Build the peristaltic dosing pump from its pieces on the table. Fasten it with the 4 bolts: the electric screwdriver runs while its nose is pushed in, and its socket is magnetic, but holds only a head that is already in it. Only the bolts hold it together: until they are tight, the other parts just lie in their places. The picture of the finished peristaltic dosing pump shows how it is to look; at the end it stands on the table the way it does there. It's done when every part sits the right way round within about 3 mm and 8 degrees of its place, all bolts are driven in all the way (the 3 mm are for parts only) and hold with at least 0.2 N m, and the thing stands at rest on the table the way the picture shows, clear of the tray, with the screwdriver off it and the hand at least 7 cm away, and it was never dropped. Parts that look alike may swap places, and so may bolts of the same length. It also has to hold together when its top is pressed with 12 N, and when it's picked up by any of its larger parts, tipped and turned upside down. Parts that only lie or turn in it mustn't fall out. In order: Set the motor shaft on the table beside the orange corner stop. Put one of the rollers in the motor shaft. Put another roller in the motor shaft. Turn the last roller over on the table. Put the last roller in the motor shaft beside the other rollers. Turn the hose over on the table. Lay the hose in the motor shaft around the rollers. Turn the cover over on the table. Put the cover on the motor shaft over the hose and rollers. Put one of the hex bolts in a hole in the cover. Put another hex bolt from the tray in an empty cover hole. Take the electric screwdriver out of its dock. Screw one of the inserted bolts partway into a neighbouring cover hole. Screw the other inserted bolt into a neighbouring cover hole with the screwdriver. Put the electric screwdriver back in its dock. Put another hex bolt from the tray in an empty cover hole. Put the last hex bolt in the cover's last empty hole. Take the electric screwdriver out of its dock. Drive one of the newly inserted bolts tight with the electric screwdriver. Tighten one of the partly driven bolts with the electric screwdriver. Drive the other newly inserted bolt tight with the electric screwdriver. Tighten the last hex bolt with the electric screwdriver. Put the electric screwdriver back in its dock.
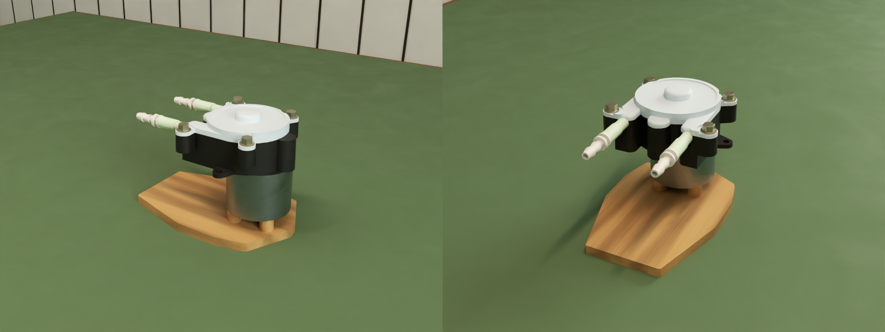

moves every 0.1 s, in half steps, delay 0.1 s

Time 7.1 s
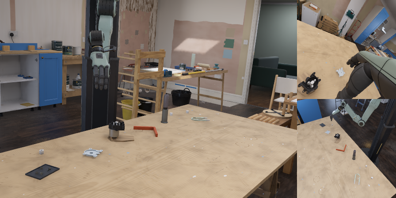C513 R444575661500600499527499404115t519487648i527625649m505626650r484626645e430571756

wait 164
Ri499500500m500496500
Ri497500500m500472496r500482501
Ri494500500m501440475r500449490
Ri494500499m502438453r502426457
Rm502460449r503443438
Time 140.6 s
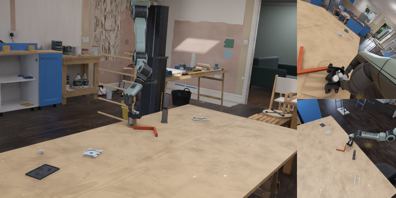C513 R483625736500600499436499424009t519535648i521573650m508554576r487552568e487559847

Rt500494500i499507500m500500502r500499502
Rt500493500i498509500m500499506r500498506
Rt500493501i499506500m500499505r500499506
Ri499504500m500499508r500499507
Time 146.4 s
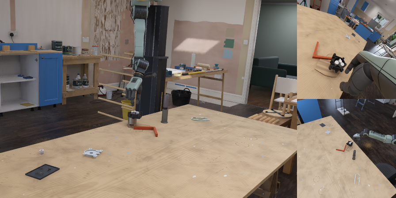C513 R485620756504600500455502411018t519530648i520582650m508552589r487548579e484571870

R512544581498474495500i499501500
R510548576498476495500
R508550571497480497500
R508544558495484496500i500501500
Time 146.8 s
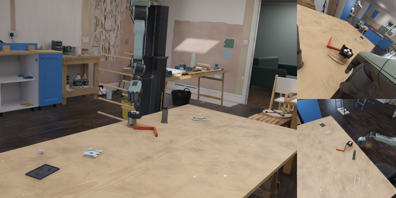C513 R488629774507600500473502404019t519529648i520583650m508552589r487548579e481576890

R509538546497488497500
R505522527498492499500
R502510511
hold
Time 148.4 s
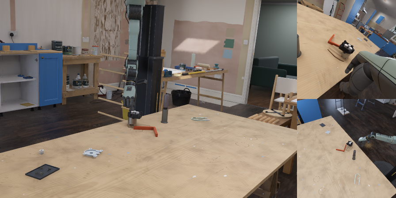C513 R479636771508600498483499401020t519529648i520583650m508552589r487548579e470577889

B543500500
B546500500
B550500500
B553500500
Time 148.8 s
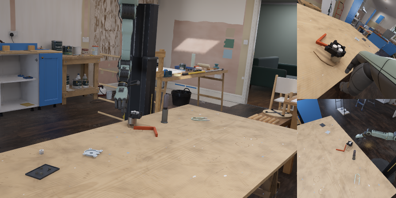C513 R466636756508600498483499401020t519529648i520583650m508552589r487548579e458577874

B555500500
B558500500
B560500500
B561500500
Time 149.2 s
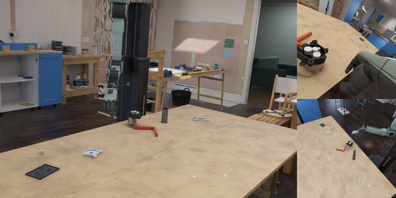C513 R450636736508600498483499401020t519529648i520583650m508552589r487548579e443577855

B563500500
B565500500
B565500500
B566500500
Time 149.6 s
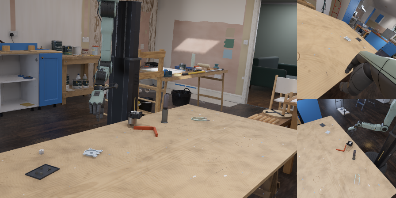C513 R433636714508600498483499401020t519529648i520583650m508552589r487548579e425577834

B566500499
B566500499
B566500500
B565500500
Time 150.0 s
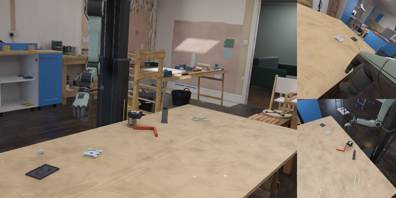C513 R414636691508600498483499401020t519529648i520583650m508552589r487548579e407577811

B563500500
B562500500
B561500500
B560500500
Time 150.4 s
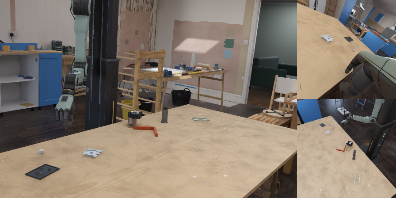C513 R396636670508600498483499401020t519529648i520583650m508552589r487548579e389577789

B557500500
B554500500
B551500500
B548500500
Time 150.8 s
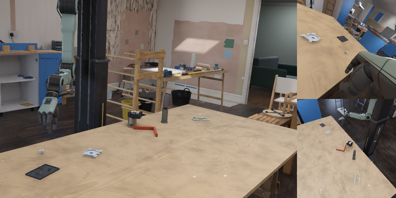C513 R380637650508600498483499401020t519529648i520583650m508552589r487548579e373577769

B545500500
B542500500
B537500500
B534500500
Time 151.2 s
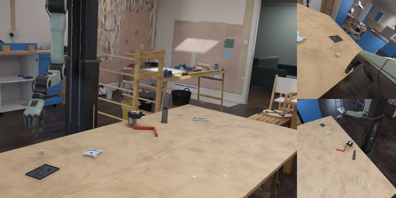C513 R368637635508600498483499401020t519529648i520583650m508552589r487548579e360577754

B530500500
B525500500
B521500500
B517500500
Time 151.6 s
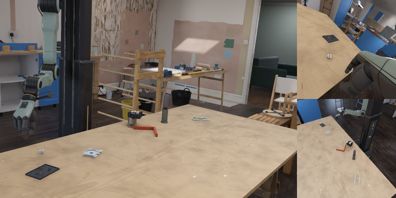C513 R360637625508600498483499401020t519529648i520583650m508552589r487548579e352577743

B513500500
B508500500
hold
hold
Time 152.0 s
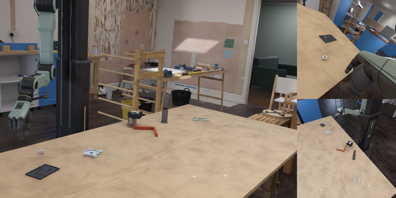C513 R357637622508600498483499401020t519529648i520583650m508552589r487548579e348577739

hold
hold
hold
hold
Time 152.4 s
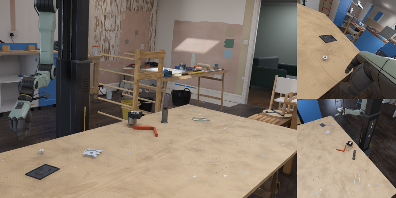C513 R357636622508600498483499401020t519529648i520583650m508552589r487548579e348577739

hold
hold
hold
hold
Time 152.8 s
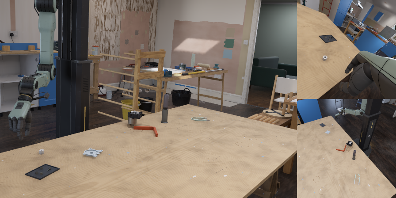C513 R357636622508600498483499401020t519529648i520583650m508552589r487548579e348577739

hold
R506500496
R519500488
R532502476
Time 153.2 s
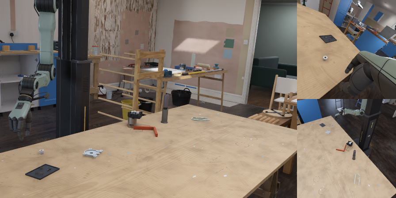C513 R358637621508600498483499401020t519529648i520583650m508552589r487548579e348577738

R547502464
R555500456
R555500456500498500500
R549500460
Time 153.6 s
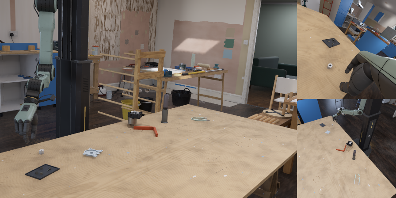C513 R369637613508600498483499401020t519529648i520583650m508552589r487548579e350576730

R539500470
R526498482
R511498493
hold
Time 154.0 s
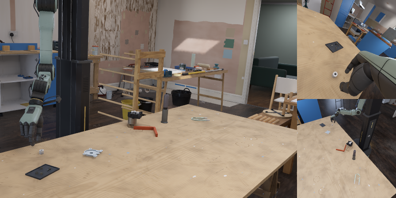C513 R376637607508600498484500401020t519529648i520583650m508552589r487548579e352575722

R500500500
hold
hold
hold
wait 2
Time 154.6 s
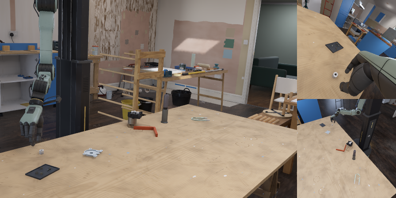C513 R376637607508600498484499401020t519529648i520583650m508552589r487548579e353575722

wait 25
R500500500499500502500
R504502500501498509500
R511502498503498516500
R517502495502498522500
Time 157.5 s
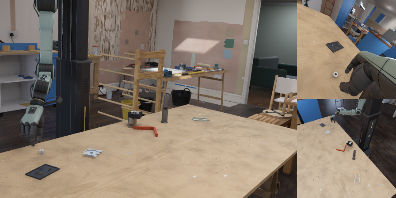C513 R377637607504600498485499401020t519529648i520583650m508552589r487548579e353575721

R520504497504498529500
R523506496505498534500
R524504494504496536500i500499500
R525506495503496537500i499500500
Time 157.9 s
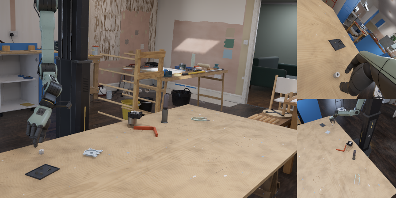C513 R381638606481598501486498401020t519529648i520583650m508552589r487548579e358573716

R525508495503496537500
R523508496506496536500
R520508497506496534500i500499500
R518506496505498532500
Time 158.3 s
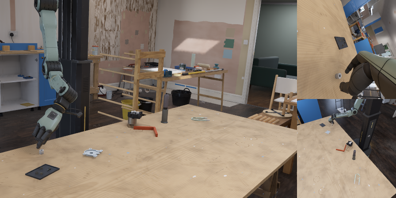C513 R385639605454589503490498401020t519529648i520583650m508552589r487548579e367569707

R518506498502498529500
R514504497502498522500
R510504497503498516500
R505500498
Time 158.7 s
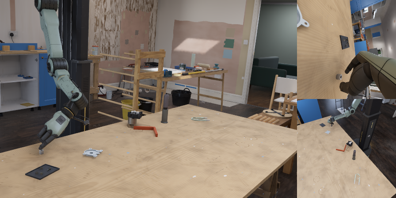C513 R388640605438578504491499400019t519529648i520582650m508552589r487548579e376563699

hold
hold
R499500502
hold
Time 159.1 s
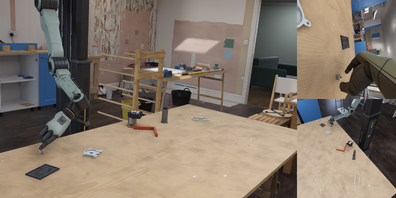C513 R388640605436577504492499400019t519529648i520582650m508552589r487548579e378562698

hold
hold
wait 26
R498502499
R494514498499502502500
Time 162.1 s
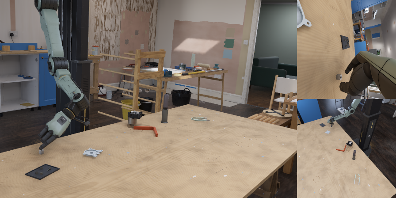C513 R388640605436577504492499400019t519529648i520582650m508552589r487548579e378562698

R491526497
R491528495500502500500
R496524499
R500512500
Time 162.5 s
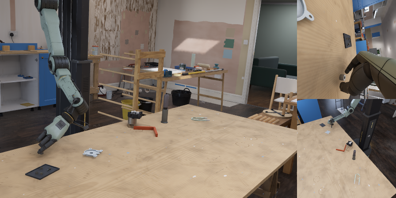C513 R387645604436577505491499400019t519529648i520582650m508552589r487548579e380560695

R499504502500500500500
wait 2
Rt500501500i500498500
Rt500504500i500495500
hold
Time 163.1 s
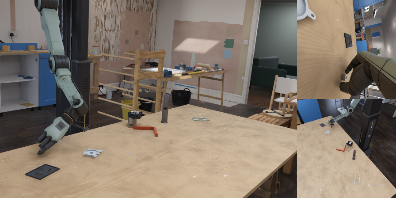C513 R387646604436577505490499400019t519529648i520582650m508552589r487548579e380559693

R500500500t500504500i501495500
Rt500503500i501495500
Rt500503500i501495500
Rt500503500i500495500
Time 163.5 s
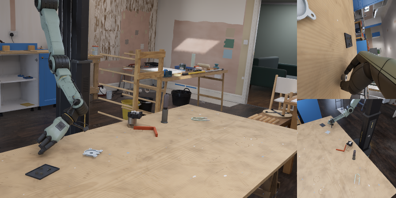C513 R387647604436577505490499400011t519534648i521576650m508552589r487548579e380559693

Rt500503500i500495500
Rt500504500i500497500
Rt500502500i500496499
Rt501508498i502491497m500500497r500501498
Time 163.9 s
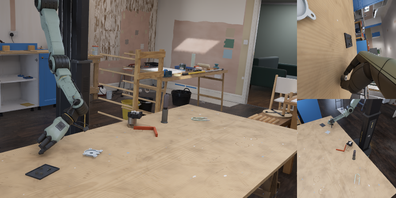C513 R387646604436577505490499400007t519536649i521572651m508552589r487548579e380559693

Rt501514496i502486495m500500496r500500496
Rt501515496i502486495
Rt501516495i502485495m500500496r500500496
Rt502516495m500500496r500500497
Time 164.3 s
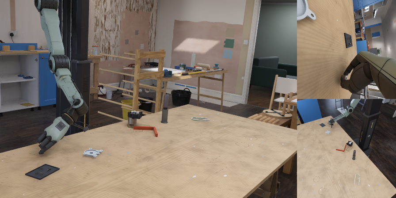C513 R387646604436577505490499400006t519537649i521570650m508552586r487548576e380559693

Rm500500496r500500497
Rt503515496m500500496r500501497
Rm500500496r500501497
R498498499499500497500r500501497
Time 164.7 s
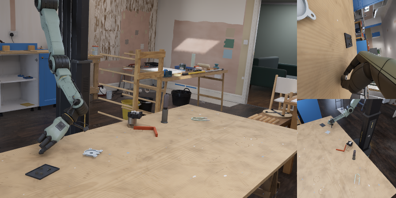C513 R387646604436577505490499400005t519538648i521571650m508553581r487549572e380559693

R496490500499500491500m500500497r500501497
R492482504499500485500m500501497
R492484504498498476500r500501498
R493490502497498469500r500502499
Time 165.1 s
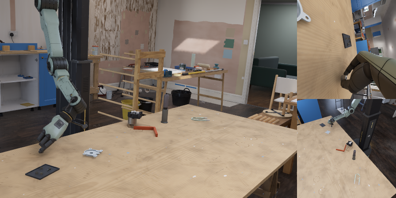C513 R386645604441581505490499400005t519537648i521571650m508553577r487550568e376563698

R491492501497498467500
R491492501497496467500
R491494501497498467500
R493496502497498467500
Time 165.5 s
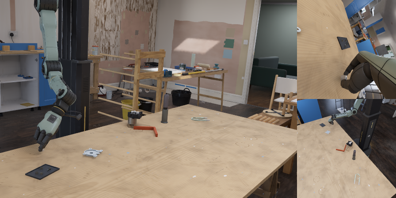C513 R385643604462593502493499400006t519537648i521571650m508554576r487552567e366569707

R493498502498498465500
R491500501498498465500
R491500501498498465500
R493500502498498465500
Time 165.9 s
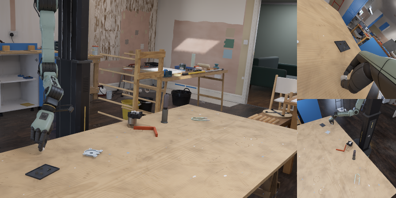C513 R384643604488599500494499400006t519537648i521571650m508554576r487552567e359572713

R494500500498498465500
R492502499498498465500
R489502500498498465500
R491502501498498465500
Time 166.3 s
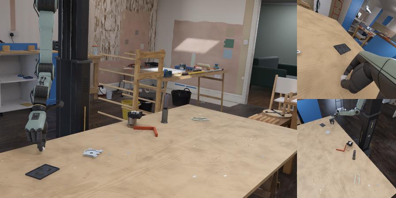C513 R384643604514599499496500400006t519537648i521571650m508554576r487552567e354574717

R494502500498498465500t503515496
R494502500498498465500
R492506499500498466500
R492508499500498466500
